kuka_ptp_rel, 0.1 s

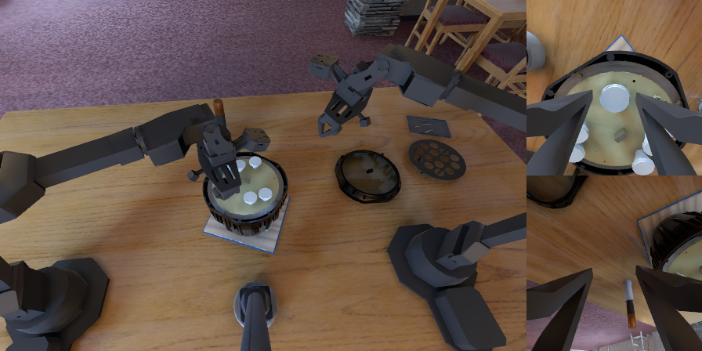R joints 44 -9 97 0 72 -1, 332 -205 254, 25 24 -94, -71 71 -1, 45. L joints 68 18 73 0 89 -1, 226 54 187, 0 -1 -100, 93 36 0, 45. Head -6 54. Camera -87 -8 659, 59 -6 -81, -10 -99 0

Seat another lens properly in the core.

R: GRIP(44.9)
L: PTP_REL {A1 -0.01, A2 0.01, A3 -1.43, A4 0.00, A5 1.09, A6 -0.14}
L: GRIP(44.9)
